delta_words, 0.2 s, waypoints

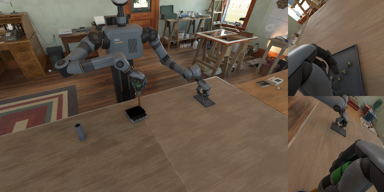R -39 516 792, 1 100 2, 99 -2 15, 26, tips 17 18 123, 25 60 125, 6 61 124, -14 42 56. L 460 690 907, 8 100 2, -72 4 69, 5, tips 17 -32 108, 25 -61 109, 6 -44 75, -13 -41 67. Base. Camera 722, -1 60 80, 100 2 0

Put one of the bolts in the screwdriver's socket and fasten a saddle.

R up 1 away 1 cw 1 close 14t503530492i500487495m500484492r500500500 L right 26 down 7 away 7 tipnear 2 ccw 3 tipleft 4 open 1t500500500i500501500m500500500r500500499 B500500500
